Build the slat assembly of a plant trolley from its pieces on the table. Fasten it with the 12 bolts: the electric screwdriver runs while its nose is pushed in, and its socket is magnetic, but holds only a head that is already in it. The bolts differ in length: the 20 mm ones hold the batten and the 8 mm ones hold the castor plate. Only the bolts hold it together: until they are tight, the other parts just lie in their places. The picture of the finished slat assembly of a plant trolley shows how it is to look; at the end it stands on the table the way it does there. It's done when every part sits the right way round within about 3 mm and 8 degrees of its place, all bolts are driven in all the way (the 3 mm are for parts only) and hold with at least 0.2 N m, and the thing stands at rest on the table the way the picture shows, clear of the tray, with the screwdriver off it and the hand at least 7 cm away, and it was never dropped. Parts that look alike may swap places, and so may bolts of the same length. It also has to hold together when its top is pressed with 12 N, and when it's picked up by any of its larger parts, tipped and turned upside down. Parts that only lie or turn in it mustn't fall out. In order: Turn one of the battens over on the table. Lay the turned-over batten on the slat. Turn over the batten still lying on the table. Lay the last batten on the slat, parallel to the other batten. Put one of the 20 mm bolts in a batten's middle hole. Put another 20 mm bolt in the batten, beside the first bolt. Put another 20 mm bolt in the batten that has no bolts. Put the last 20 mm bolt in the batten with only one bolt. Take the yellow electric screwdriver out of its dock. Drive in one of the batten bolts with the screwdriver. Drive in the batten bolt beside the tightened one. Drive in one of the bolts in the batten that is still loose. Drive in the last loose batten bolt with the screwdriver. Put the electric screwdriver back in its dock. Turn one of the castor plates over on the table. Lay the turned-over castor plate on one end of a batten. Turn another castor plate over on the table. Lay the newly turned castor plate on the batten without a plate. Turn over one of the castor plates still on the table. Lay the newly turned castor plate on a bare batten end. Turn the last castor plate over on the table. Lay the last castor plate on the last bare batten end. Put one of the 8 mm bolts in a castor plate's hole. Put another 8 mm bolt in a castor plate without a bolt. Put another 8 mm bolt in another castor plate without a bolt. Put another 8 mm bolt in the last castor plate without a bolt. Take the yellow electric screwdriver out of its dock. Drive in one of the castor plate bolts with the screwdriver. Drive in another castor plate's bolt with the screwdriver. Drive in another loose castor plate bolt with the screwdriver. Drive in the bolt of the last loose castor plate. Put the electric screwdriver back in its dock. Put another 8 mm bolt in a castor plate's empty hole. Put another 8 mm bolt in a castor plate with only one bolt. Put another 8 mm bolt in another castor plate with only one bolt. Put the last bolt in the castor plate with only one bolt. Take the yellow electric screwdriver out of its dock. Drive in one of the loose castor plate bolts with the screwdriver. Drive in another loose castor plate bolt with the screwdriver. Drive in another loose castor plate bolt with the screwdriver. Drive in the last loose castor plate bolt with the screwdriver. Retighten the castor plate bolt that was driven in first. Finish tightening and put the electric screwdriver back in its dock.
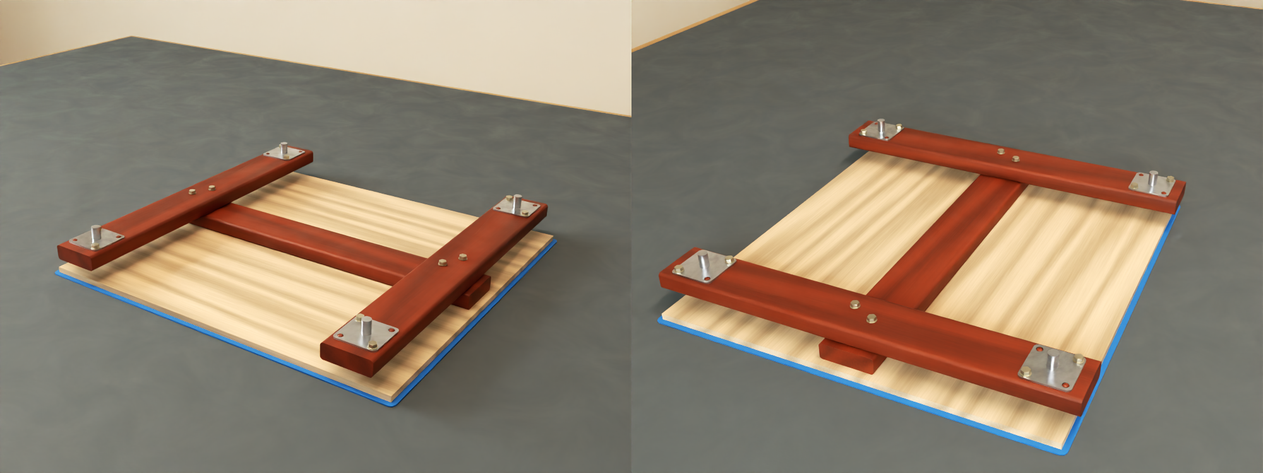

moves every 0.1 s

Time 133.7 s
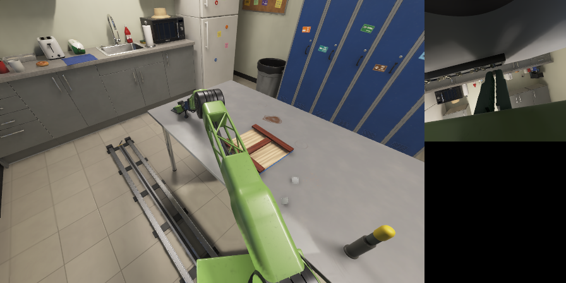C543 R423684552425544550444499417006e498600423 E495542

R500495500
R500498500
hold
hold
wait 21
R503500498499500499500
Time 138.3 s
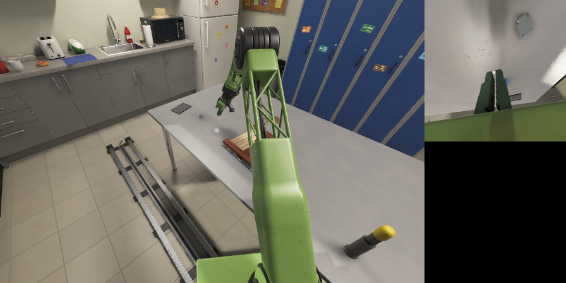C543 R512670505470593519439497421006e538538402 E495542

R548499474492500490500
R550499473492500491500
R550500474492501490500
R550502475492501490500
R550501474492501490500
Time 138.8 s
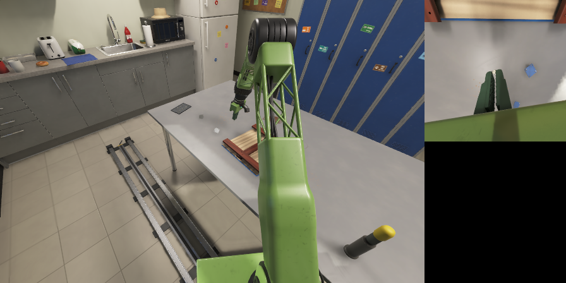C543 R542670490489599504437496422006e548533399 E495542

R551501473492501490500
R549501474493500490500
R548503474493500490500
R547504473492501490500
R548504474492501490500
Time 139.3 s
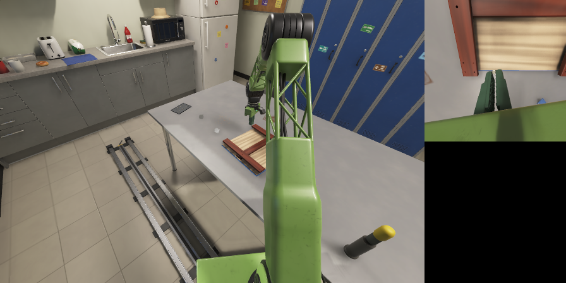C543 R569671475507599491436497423006e558530396 E495542

R548506474492501490500
R547507476493501490500
R545507477493500491500
R540506479494500492500
R529505484495501494500
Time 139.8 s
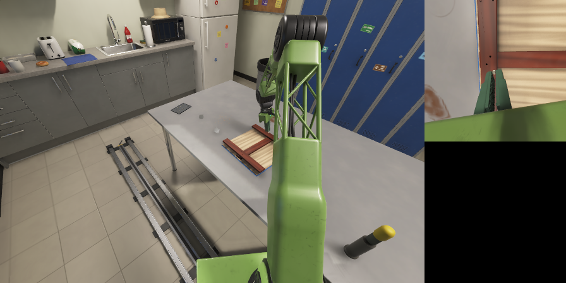C543 R593675462522595479435498424006e567531396 E495542

R518504490497500495500
R509503495498500497500
hold
hold
hold
